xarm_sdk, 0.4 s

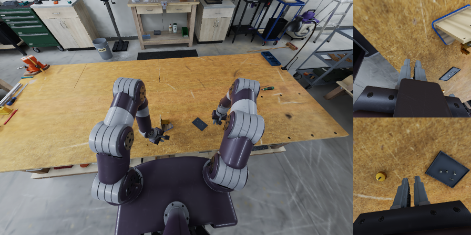R 440 -354 90, -1 1 -100, 22 98 0, 14. L 340 57 101, 14 -30 -94, 81 -52 28, 12. Base. Camera 12 -8 877, 54 -5 -84, -10 -99 0
right.set_servo_cartesian([440.1, -354.2, 89.7, 179.9, -0.9, 167.6])
right.set_gripper_position(123)
left.set_servo_cartesian([339.8, 57.0, 101.3, 163.3, 9.5, 54.3])
left.set_gripper_position(106)
base.move(0.0, 0.0, 0.0)

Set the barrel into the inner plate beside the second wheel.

right.set_servo_cartesian([425.0, -435.8, 69.9, 179.8, -0.5, 152.3])
left.set_servo_cartesian([339.9, 56.6, 101.3, 163.3, 9.5, 54.3])
base.move(0.1, 0.2, 0.0)
